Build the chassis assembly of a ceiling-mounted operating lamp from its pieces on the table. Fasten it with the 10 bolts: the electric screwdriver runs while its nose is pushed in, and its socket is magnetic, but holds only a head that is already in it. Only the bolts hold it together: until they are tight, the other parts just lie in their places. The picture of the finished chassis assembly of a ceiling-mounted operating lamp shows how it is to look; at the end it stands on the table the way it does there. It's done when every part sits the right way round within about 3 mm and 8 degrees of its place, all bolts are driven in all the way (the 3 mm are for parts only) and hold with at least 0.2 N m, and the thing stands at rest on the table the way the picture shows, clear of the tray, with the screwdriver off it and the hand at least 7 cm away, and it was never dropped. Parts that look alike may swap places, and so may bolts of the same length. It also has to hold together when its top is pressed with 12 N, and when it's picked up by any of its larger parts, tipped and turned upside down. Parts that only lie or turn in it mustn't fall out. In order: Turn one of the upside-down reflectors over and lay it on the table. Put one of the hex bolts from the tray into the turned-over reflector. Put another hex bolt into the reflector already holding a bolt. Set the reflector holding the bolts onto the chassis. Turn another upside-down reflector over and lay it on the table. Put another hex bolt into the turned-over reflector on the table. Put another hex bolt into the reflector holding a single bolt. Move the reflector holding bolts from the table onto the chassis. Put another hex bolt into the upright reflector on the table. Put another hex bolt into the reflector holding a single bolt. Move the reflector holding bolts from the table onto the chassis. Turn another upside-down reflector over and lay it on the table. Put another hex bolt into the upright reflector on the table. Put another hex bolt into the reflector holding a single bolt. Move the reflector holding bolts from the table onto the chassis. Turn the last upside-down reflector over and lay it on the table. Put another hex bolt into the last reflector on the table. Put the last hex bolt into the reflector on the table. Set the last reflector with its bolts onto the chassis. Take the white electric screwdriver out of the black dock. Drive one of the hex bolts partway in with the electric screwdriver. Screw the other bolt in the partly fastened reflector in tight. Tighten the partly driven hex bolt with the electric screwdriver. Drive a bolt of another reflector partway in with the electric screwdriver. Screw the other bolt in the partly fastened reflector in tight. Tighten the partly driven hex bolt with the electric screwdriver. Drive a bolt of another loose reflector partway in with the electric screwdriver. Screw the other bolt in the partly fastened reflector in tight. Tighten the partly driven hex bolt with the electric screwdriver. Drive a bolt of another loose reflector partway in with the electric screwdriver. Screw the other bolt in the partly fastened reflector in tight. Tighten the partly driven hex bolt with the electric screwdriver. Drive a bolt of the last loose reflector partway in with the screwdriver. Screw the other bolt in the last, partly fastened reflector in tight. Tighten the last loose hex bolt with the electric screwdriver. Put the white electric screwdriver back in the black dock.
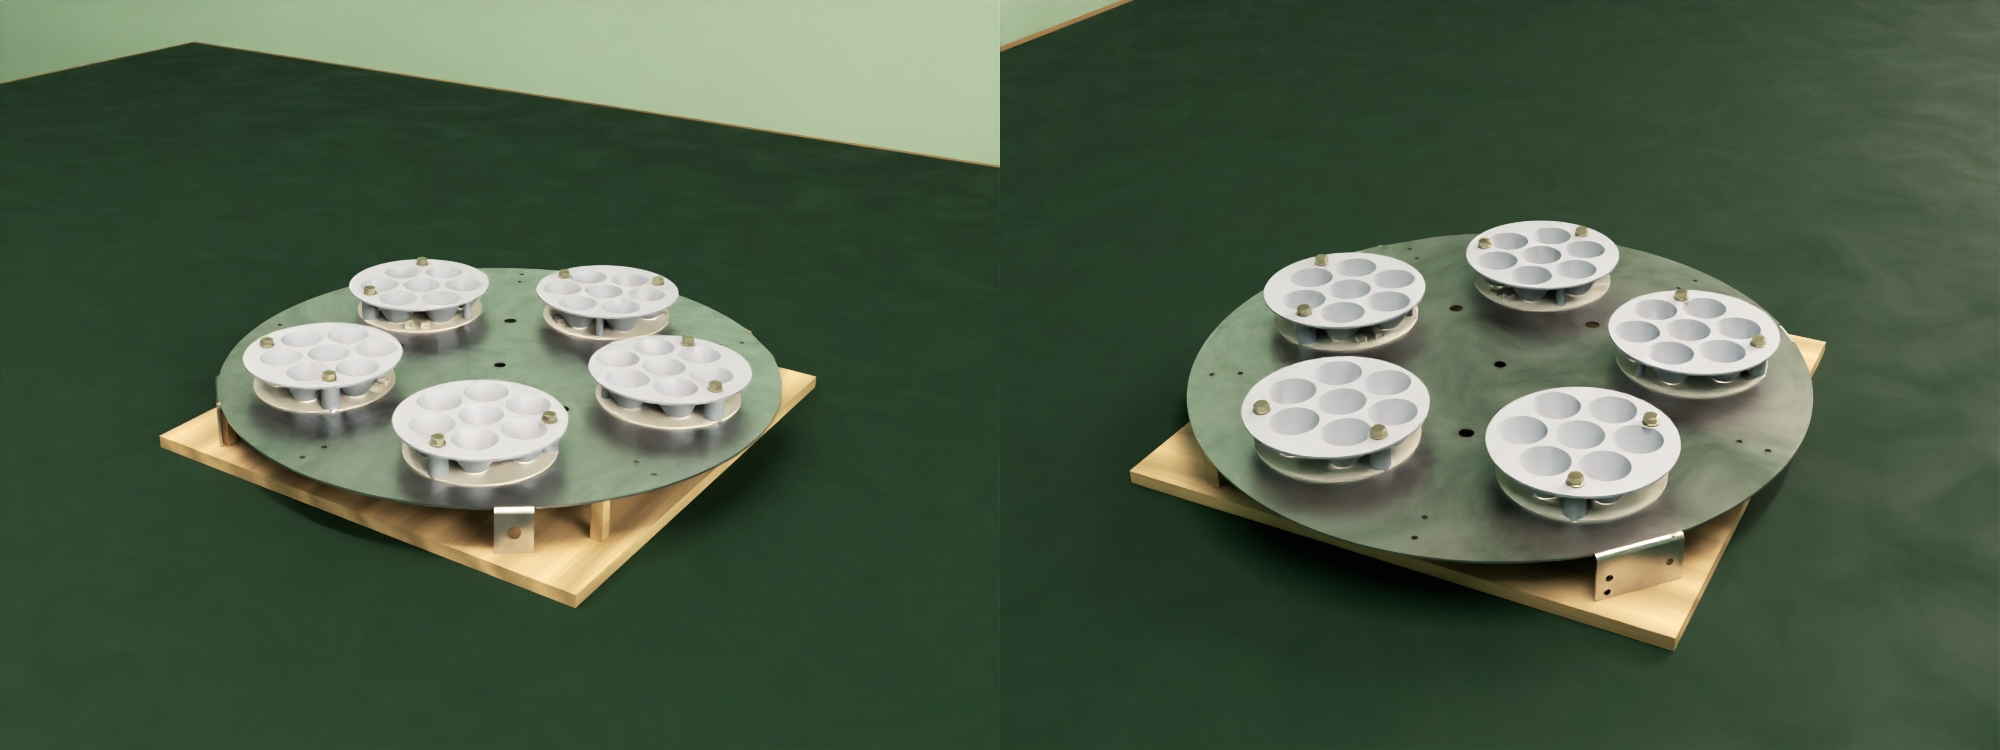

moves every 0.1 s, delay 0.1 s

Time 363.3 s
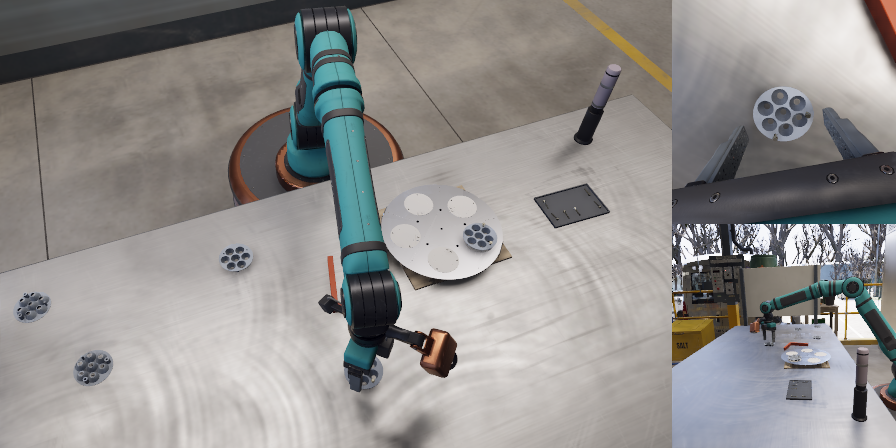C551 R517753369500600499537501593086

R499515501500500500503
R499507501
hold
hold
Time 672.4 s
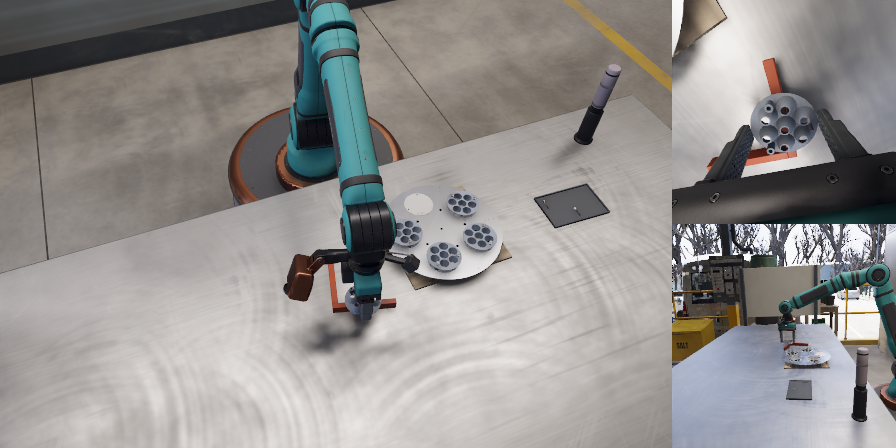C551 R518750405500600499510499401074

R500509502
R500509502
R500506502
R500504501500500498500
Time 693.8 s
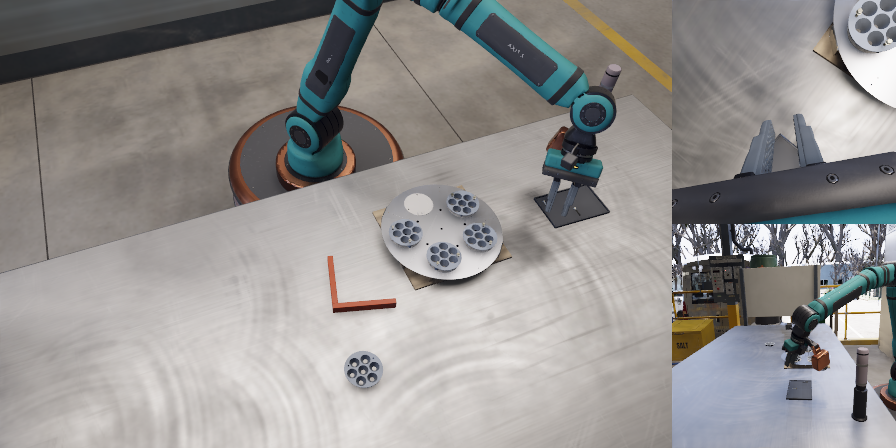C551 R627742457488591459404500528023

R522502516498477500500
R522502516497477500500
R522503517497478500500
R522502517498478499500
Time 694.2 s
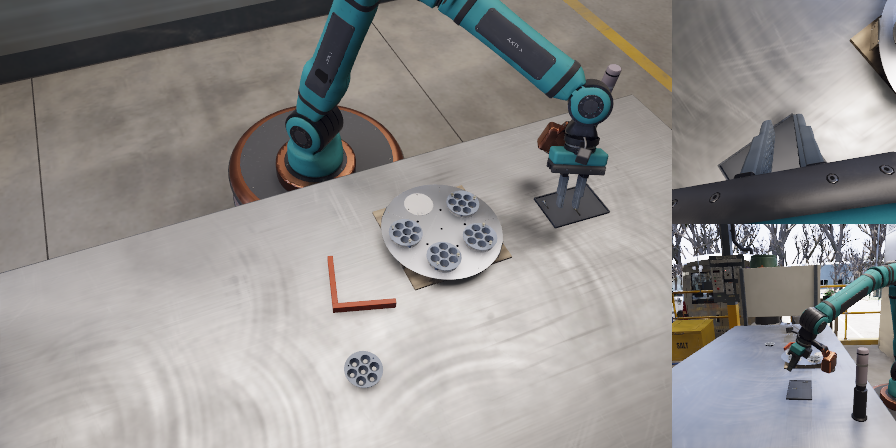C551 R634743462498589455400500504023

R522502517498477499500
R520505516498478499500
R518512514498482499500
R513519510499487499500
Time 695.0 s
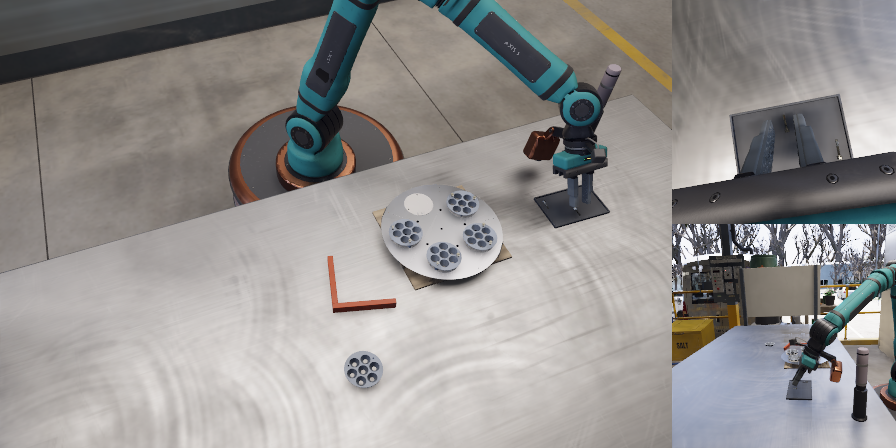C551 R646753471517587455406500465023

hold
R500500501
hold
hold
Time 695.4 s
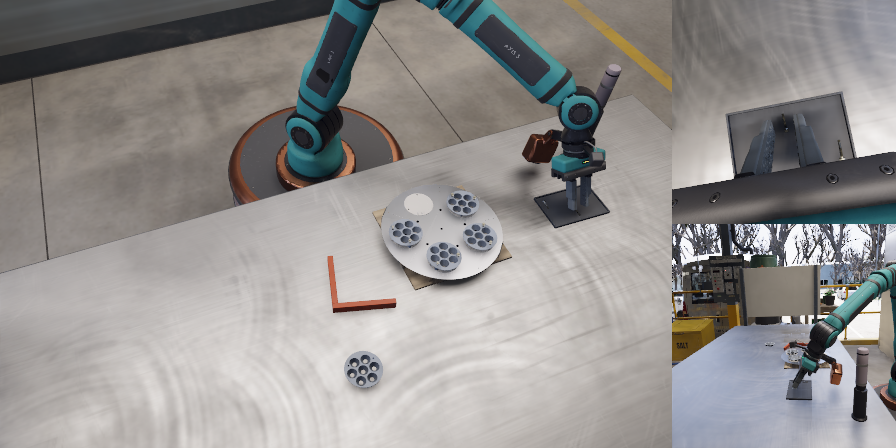C551 R646754471517587455406501465023

hold
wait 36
R499498501500499500489
R499500500500498500500
R498502500500496500500
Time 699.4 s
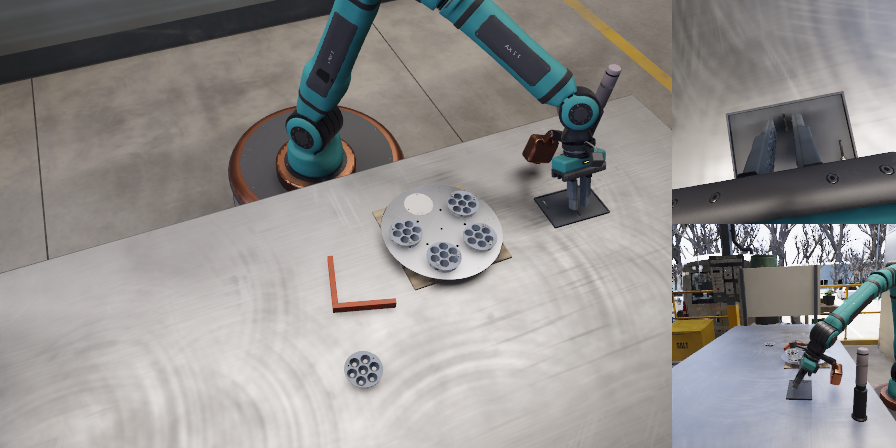C551 R646754471518588455406500465012

R498504500
R499505501
R499504501
R499504501
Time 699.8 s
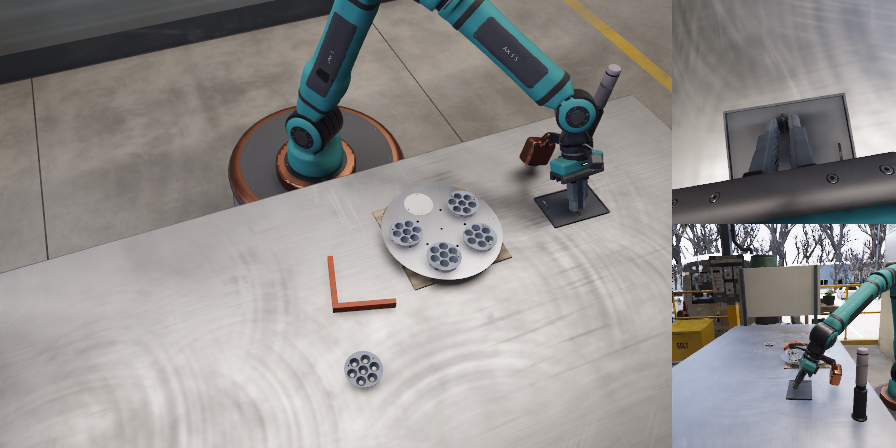C551 R646756471519588456408500462012

hold
hold
R500499501500500500488
hold
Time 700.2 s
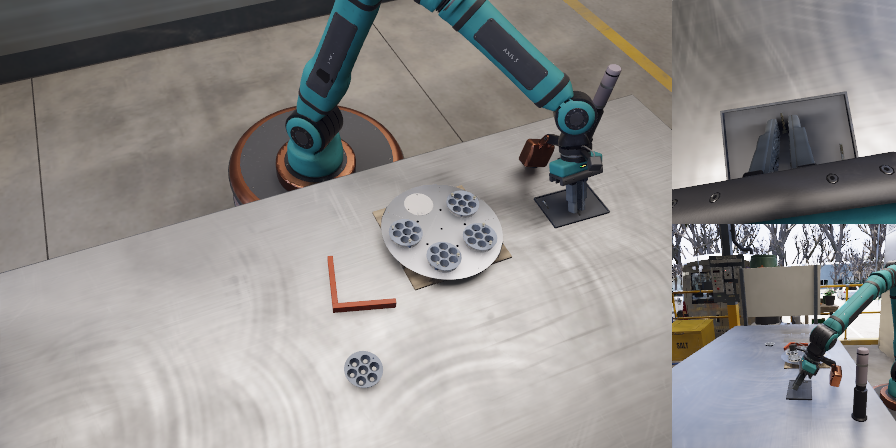C551 R646757471519588455408500462012

hold
hold
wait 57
R499497500
R499491500
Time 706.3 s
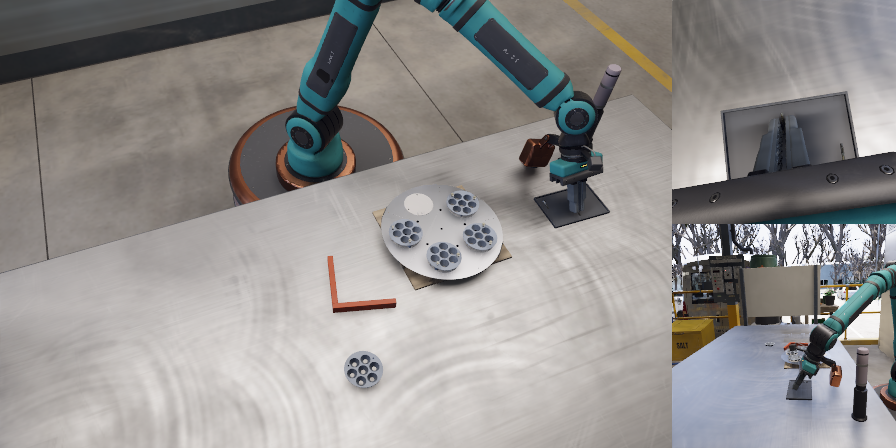C551 R646757471519588456408500462006

R496482499501501500500
R490474495502503501500
R480472488505506502500
R466476479509510503500
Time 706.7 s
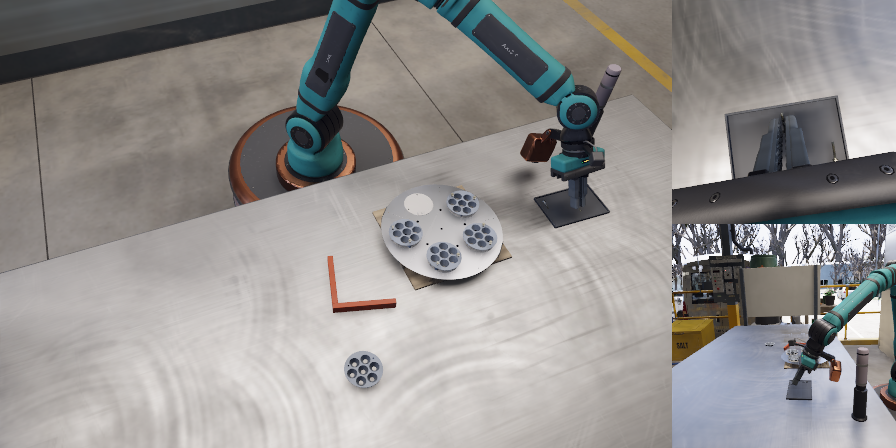C551 R643750469516589457406500465006

R455483472512514504500
R449487468513516504500
R448490468514516504500
R448490468514516503500
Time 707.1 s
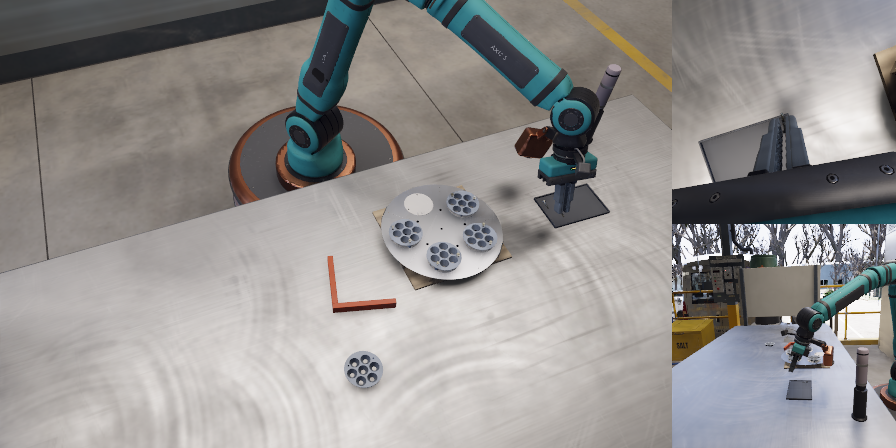C551 R626745458506595470402501482006

R448490468514517502500
R449490468514517502500
R449490468515517501500
R449490468515516500500
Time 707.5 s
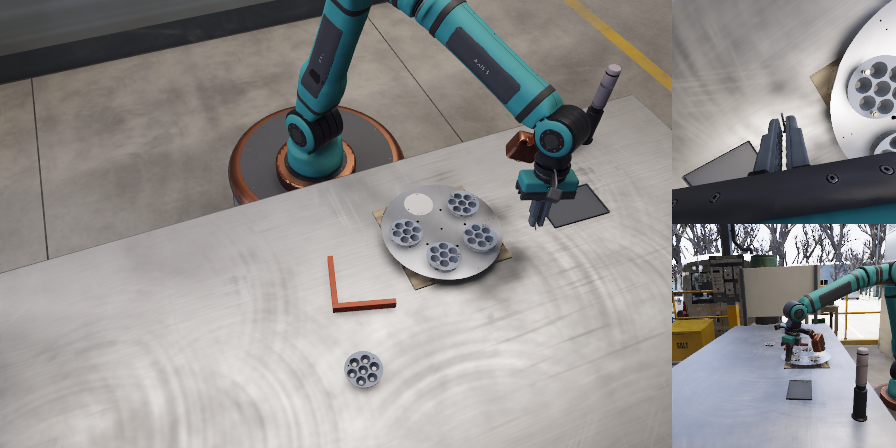C551 R608742446500599487400500502006

R449491468515516499500
R450491468514516499500
R451493468514516498500
R451493468514516497500
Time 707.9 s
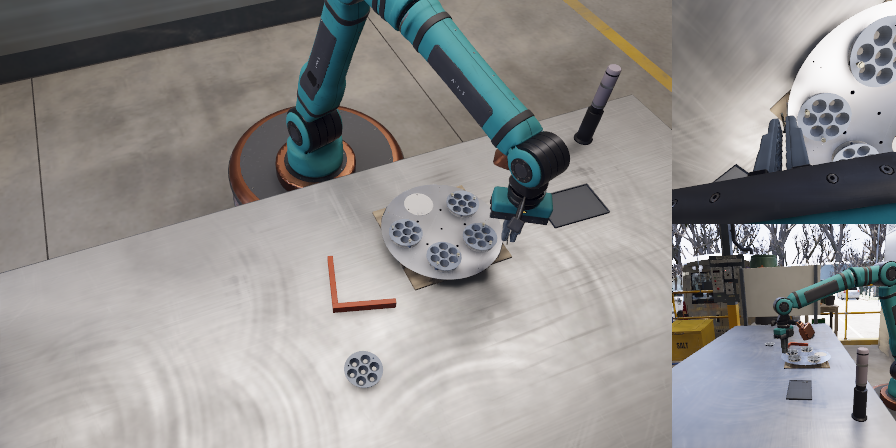C551 R591739434501600506402499522006

R451494468514517496500
R452495468514517496500
R453496467513516495500
R453498468513516494500
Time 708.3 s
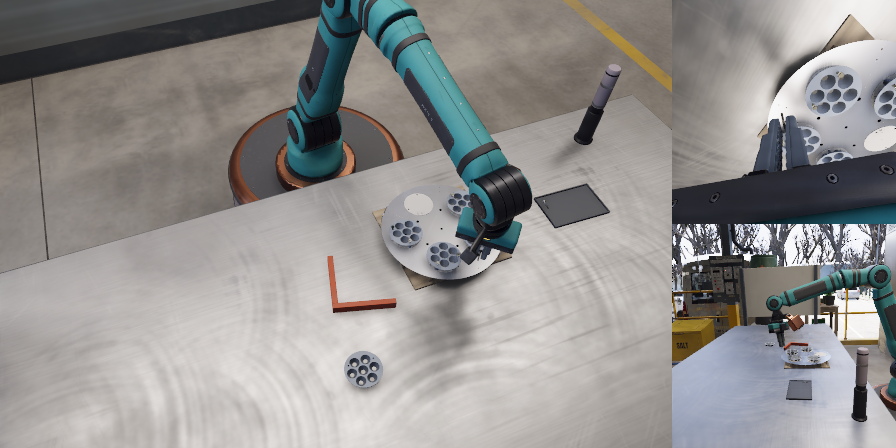C551 R574738422509597522409499542006

R453498468513516493500
R453499467513516493500
R454499466512516492500
R454501466511516492500
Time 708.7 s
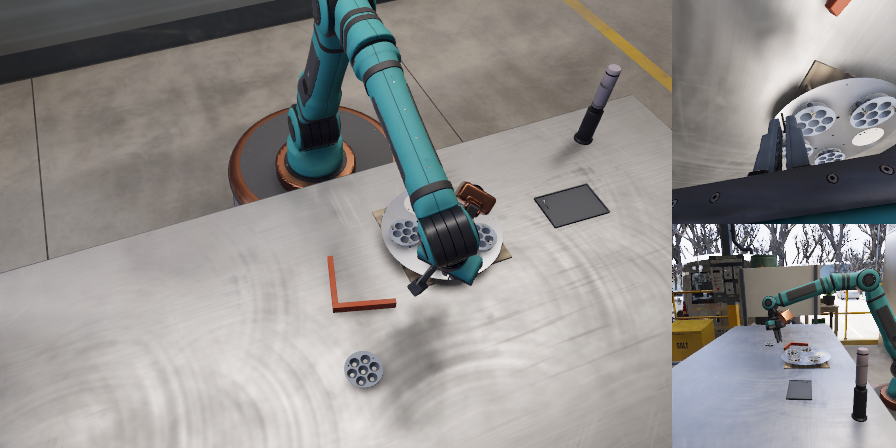C551 R557738409523591535419499559006

R454501467511516491500
R453502466511516490500
R453503465510516489500
R453504465509516489500
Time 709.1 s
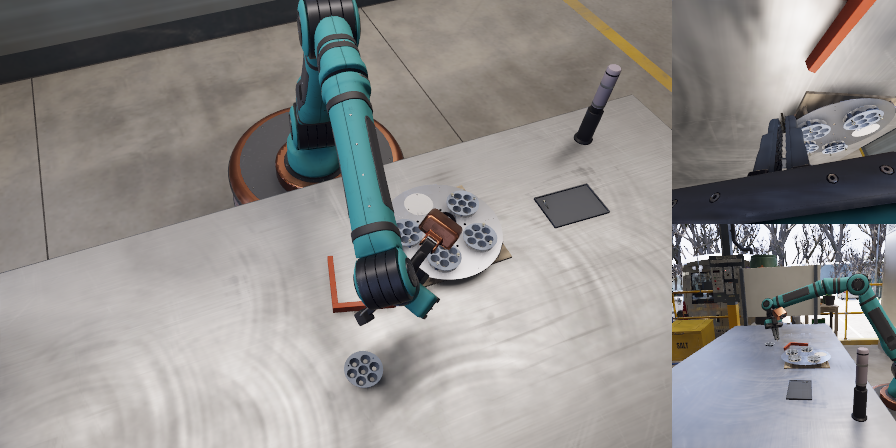C551 R543738398539583540431498572006

R453504465509516489500
R453503464508516488500
R454504463508516487500
R454504464507516487500
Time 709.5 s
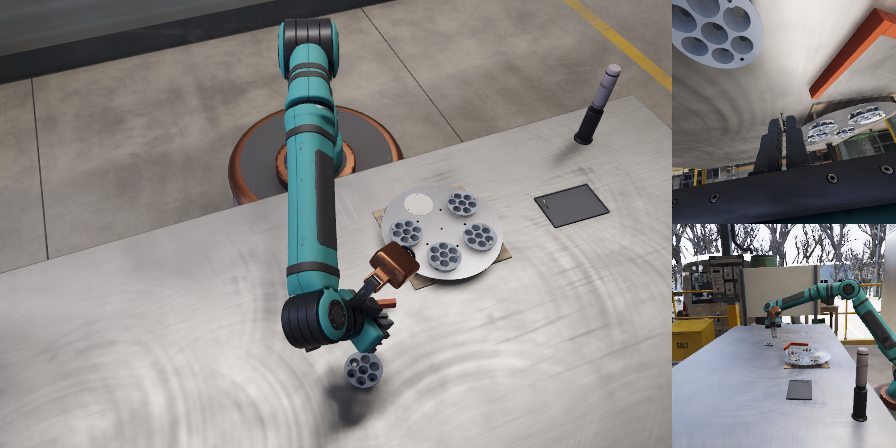C551 R524740383560570538448498585006

R457506467506515488500
R464512472504513490500
R474518480503510492500
R486522489
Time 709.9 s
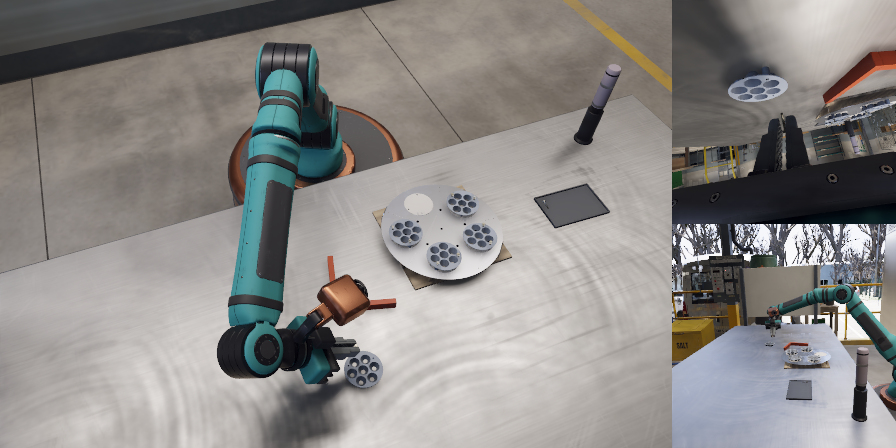C551 R511744372575558531462498593006

R495521496
R500514500
R501507501
hold
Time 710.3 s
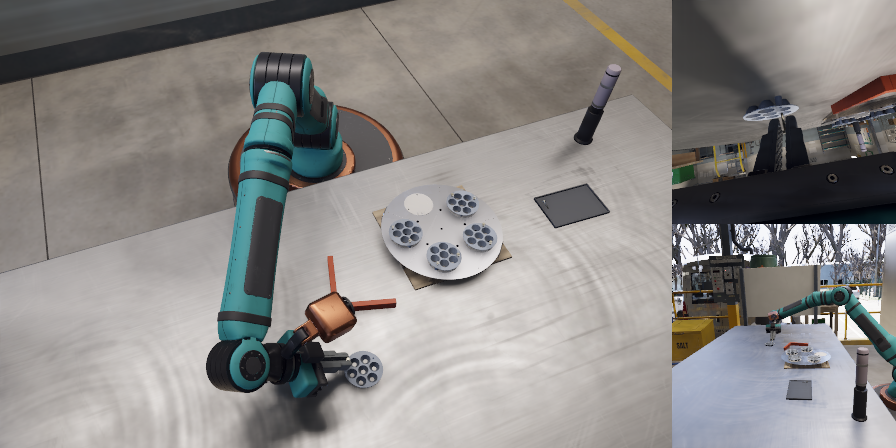C551 R509750371576557530464498593006

R500501501
hold
hold
hold
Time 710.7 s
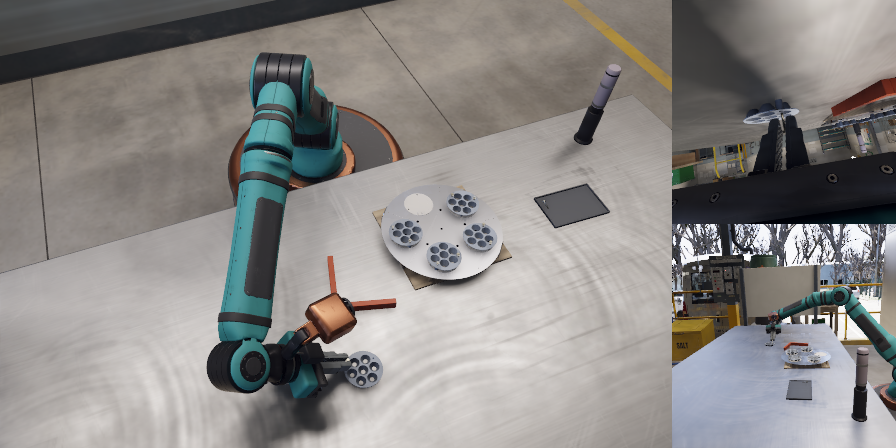C551 R509751371576557530464498593006

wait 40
R501499500
R501500500
R501501500
R500502501
R500502501
hold
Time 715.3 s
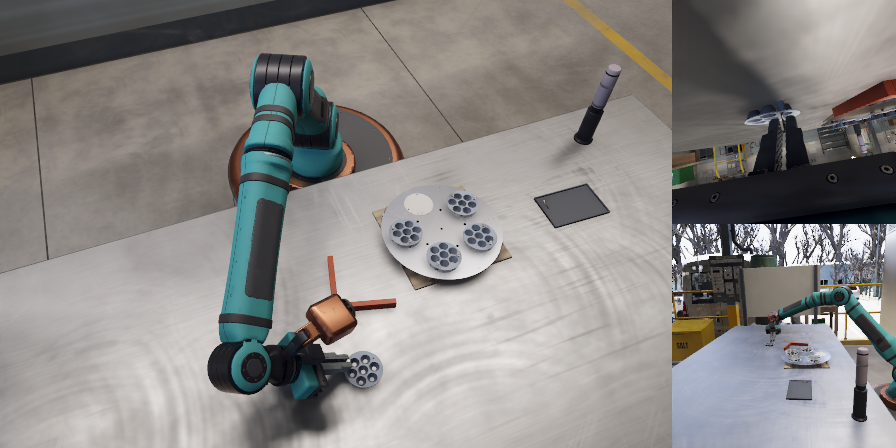C551 R510752371576557530464498593006

hold
hold
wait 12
R500499501500500500515
R500499501500500500508
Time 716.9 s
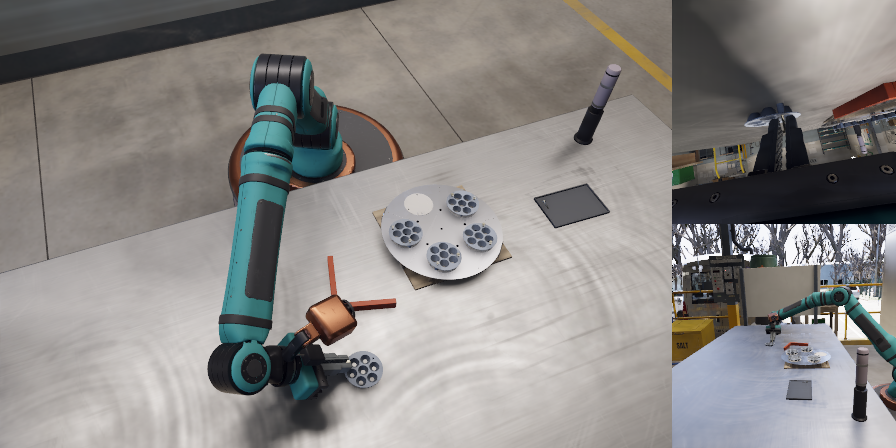C551 R510752371576557530464498593006

hold
hold
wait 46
R500498501
R500493501
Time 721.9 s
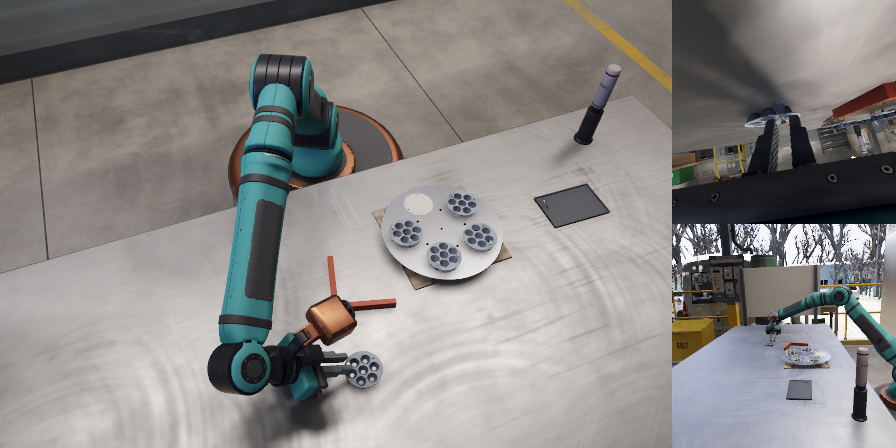C551 R509752371576557530464498593014

R501486501
R505477505499498501500
R511472511498496503504
R523475523497492507500
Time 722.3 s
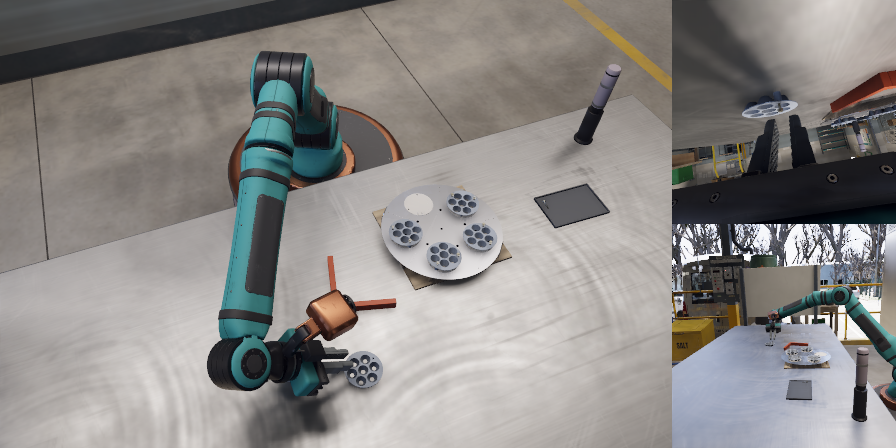C551 R511746372575558531462499593018

R534482534495488511500
R541489541493485514500
R542491543492484514500
R542491543492484514500
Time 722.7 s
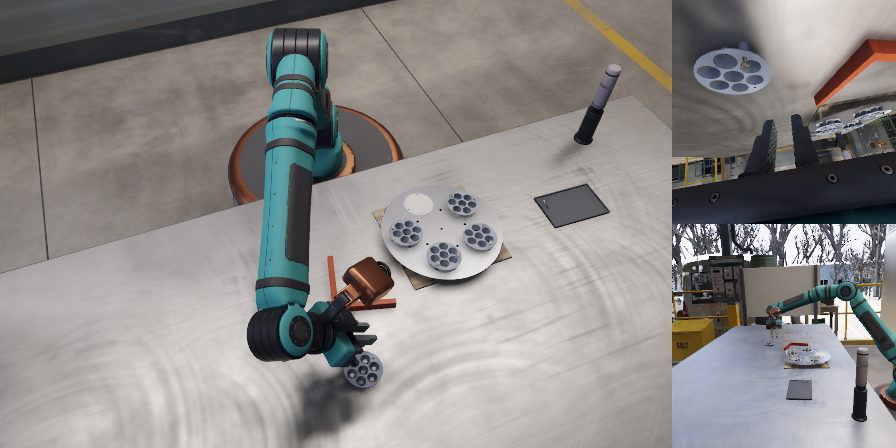C551 R522742384562569537450499587018

R542491542491484513500
R543491542490484513500
R543491541490485512504
R542492541489485512500
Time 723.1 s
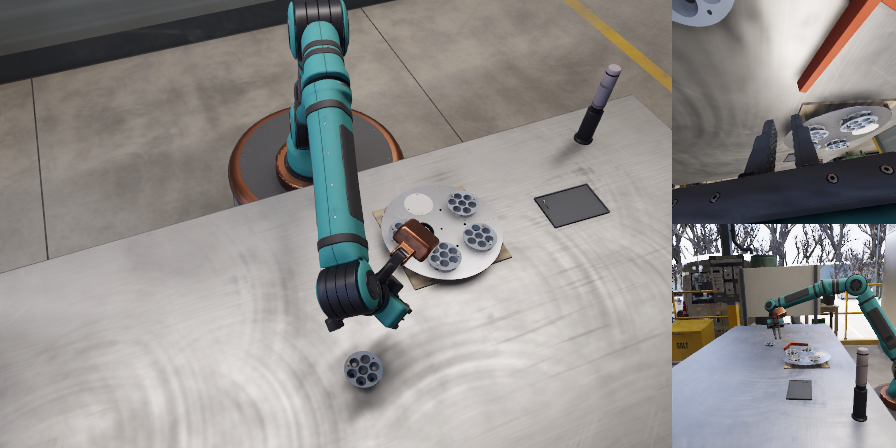C551 R539739400540584538433499574022

R542492541489484511500
R542493541488484510500
R543494540488484510500
R542496540487484509500
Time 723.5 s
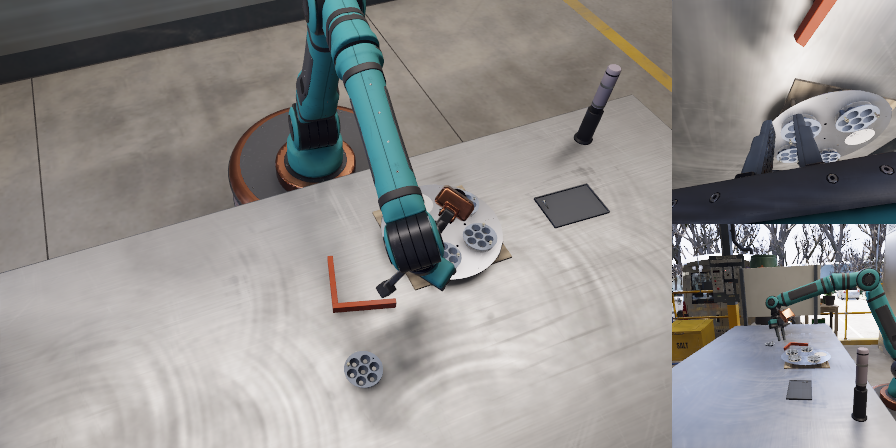C551 R555737415521593531420498560022

R542496539487484508500
R542498539486484507500
R543499538486484507500
R543500538485484506500
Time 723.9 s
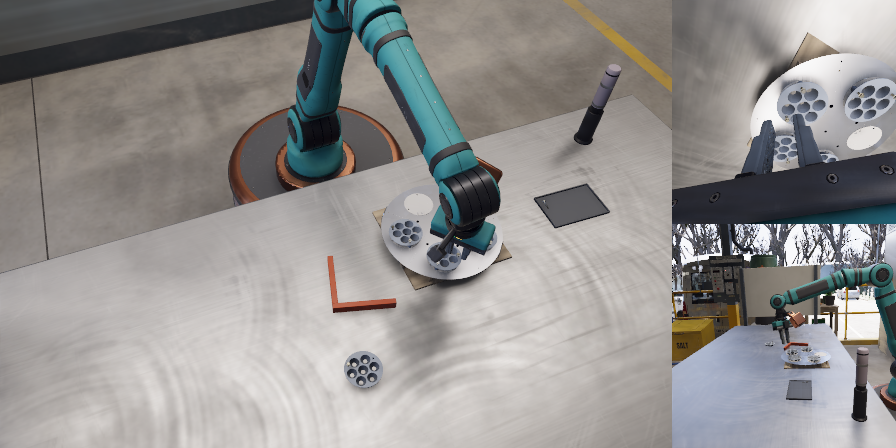C551 R568737427508598519411499545022

R544501538485484505500
R544502539485485504500
R545503538485485503500
R545504537485484503500
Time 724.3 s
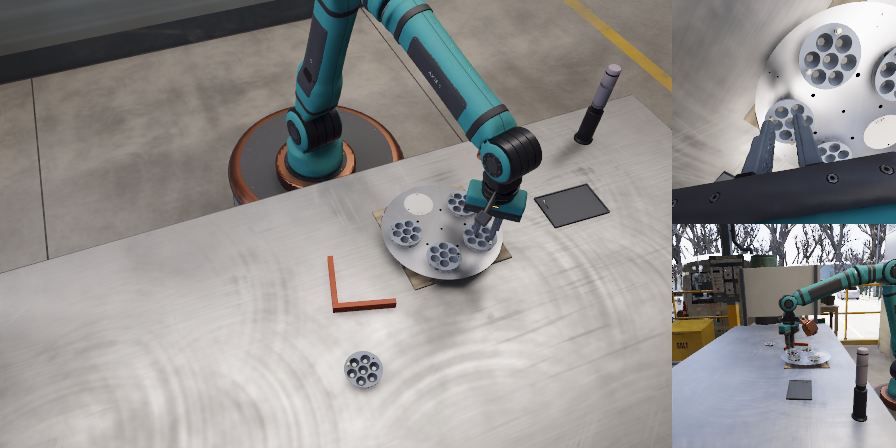C551 R586738442499600498403499525022

R545505537485484502500
R545507538485484501500
R546507538485484500500
R547506538484484499500
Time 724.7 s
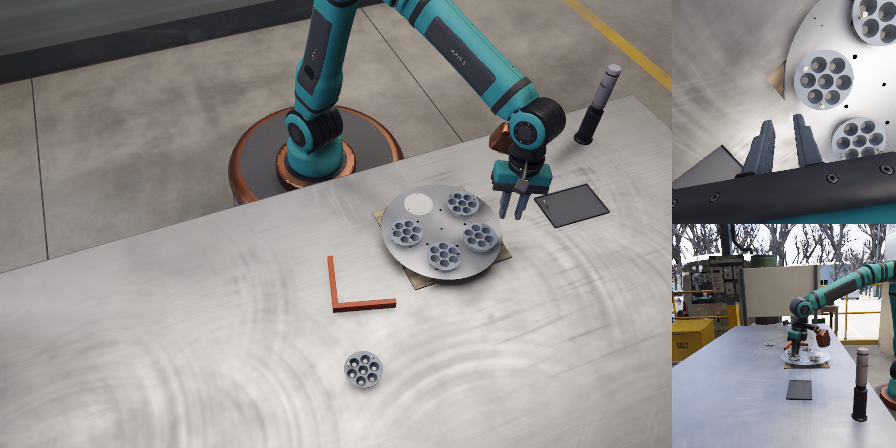C551 R603741455498598479400499505022

R548506537484484499500
R547505537484484498500
R546505536485484497500
R540511533487486497500
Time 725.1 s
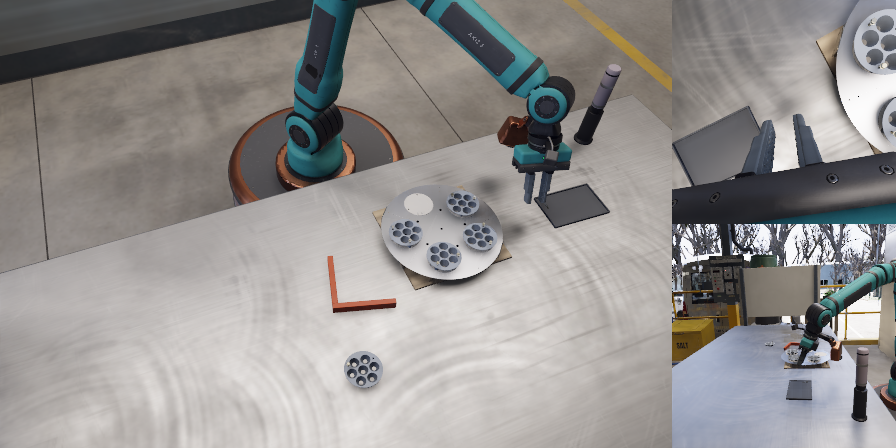C551 R618743467504593462401499488022

R532517527490489497500
R520523517494493498500
R509523508
R502517503
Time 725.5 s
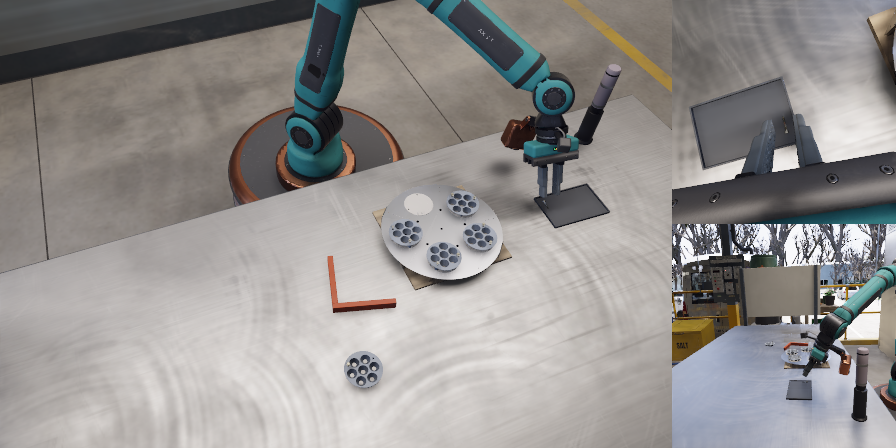C551 R629751476512587453403500475022

R499509501
hold
R498501501
hold
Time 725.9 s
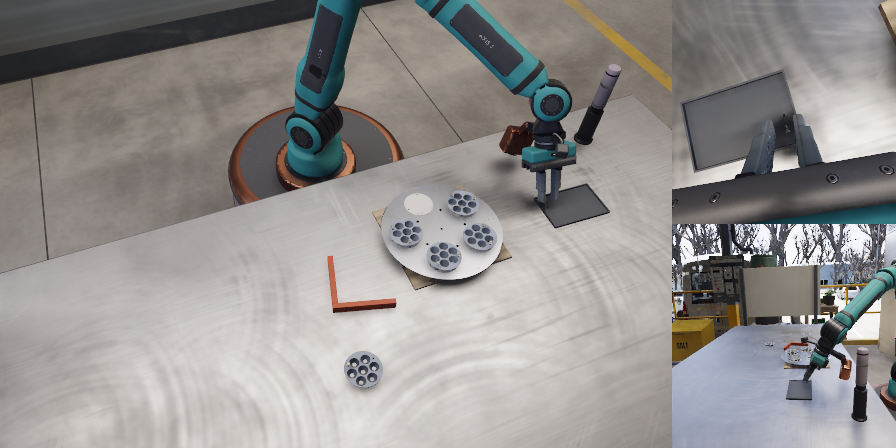C551 R629753476512587453403500475022

hold
hold
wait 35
R500500501500499500490
R500502501500497500500
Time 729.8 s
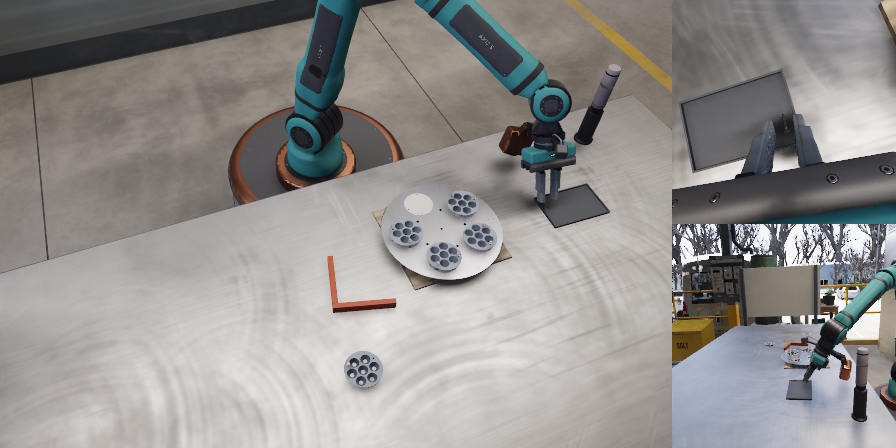C551 R629754476513587453403500475014

R499504501500496500500
R499504501
R499502501500501500500
R500500500500504500500
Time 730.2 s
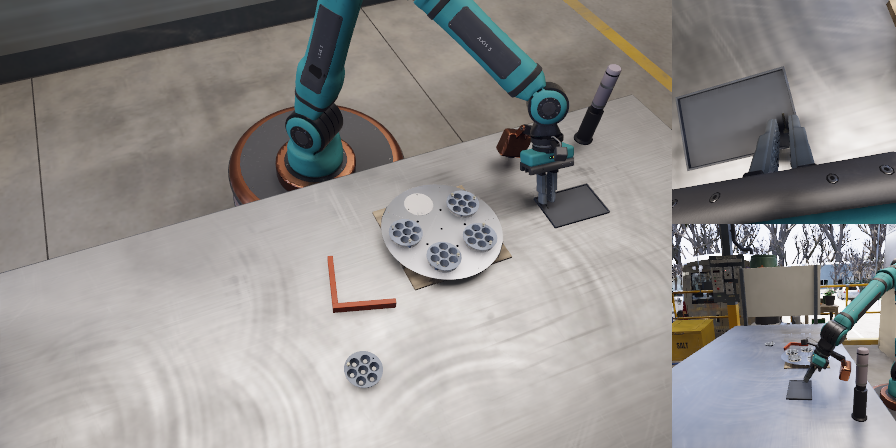C551 R629756476514588454404500472012

R501499500500507500500
R502498500500508500500
R502499501499507500500
hold
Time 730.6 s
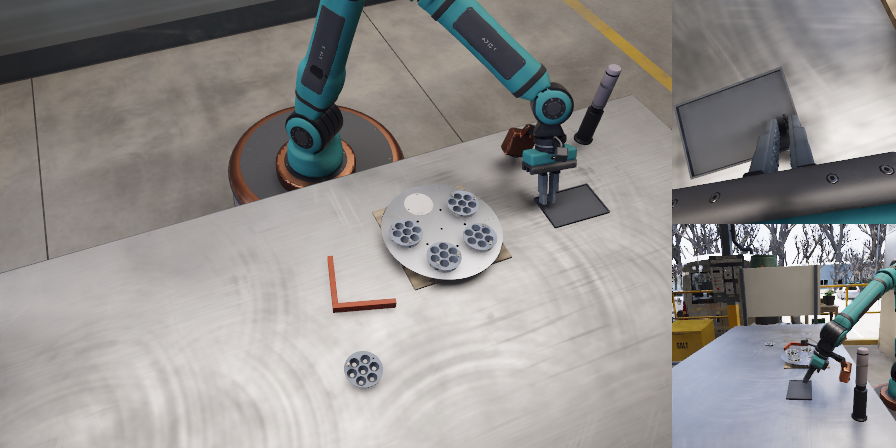C551 R629756476510588453402500481012

R500501501
R499502501
R499503501
hold
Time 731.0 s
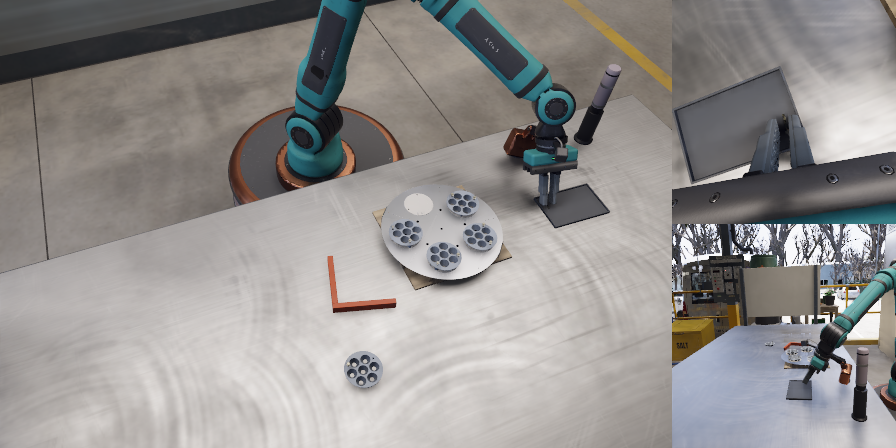C551 R630757476509587452402500482012

R499500501500500500488
hold
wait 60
R499498501
R499491501
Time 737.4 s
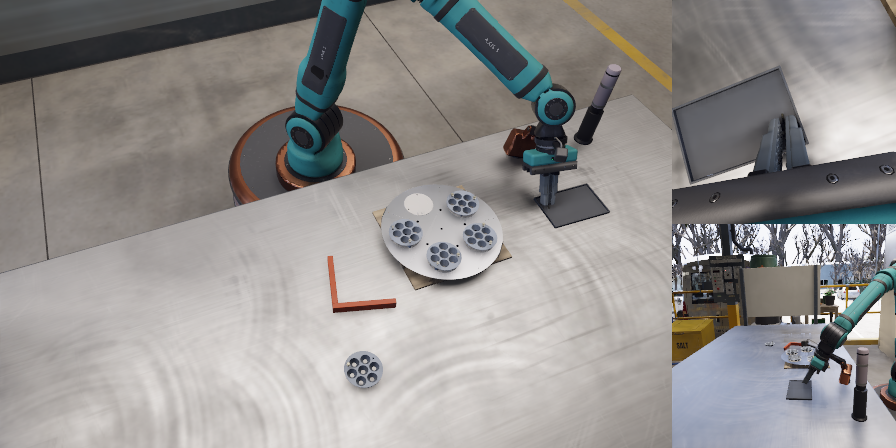C551 R629757476509587452402500482006

R497482499501501500500
R492473495503503500500
R483469488505506500500
R471472479509510501500
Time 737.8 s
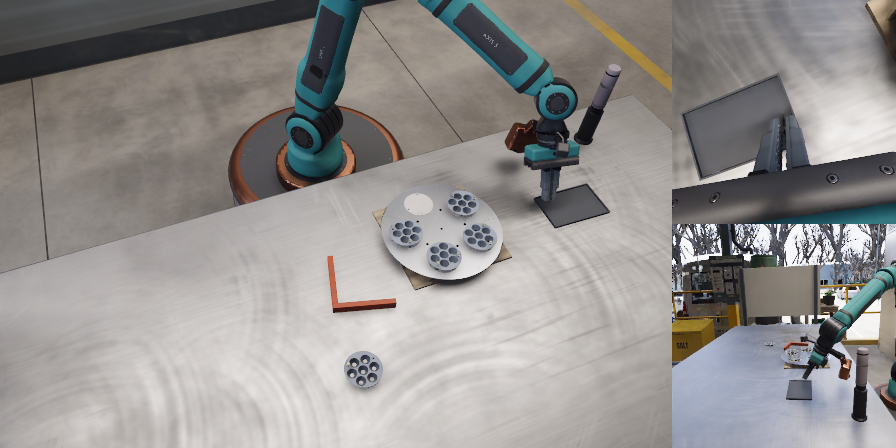C551 R627749474507589455401500485006

R461477471513513501500
R456481466515516500500
R455483465516517499500
R455485466515517499500
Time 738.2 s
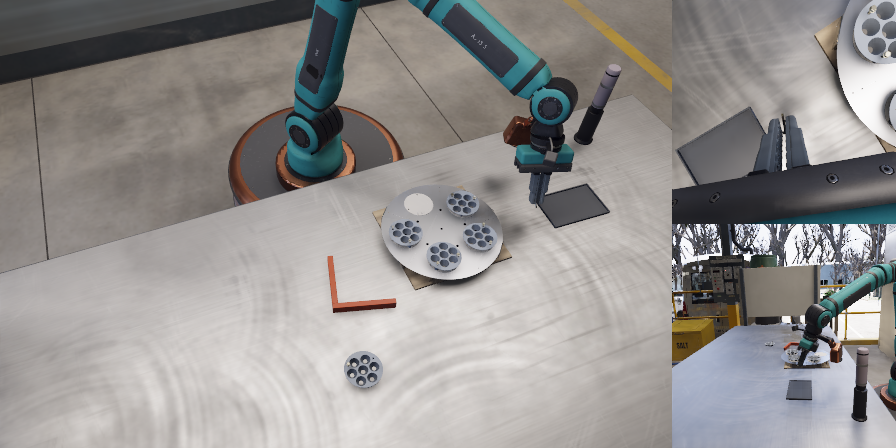C551 R613742462500595470400501503006

R456487466515516498500
R457490466515516498500
R457492466515517497500
R458494466515517496500
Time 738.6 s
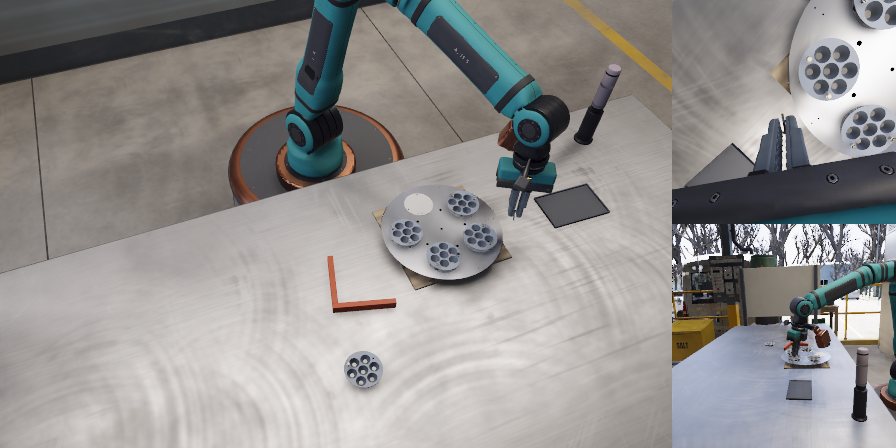C551 R599739451499599487402502520006

R458496466514517495500
R459498465514516494500
R459499465514516493500
R459499465513516492500
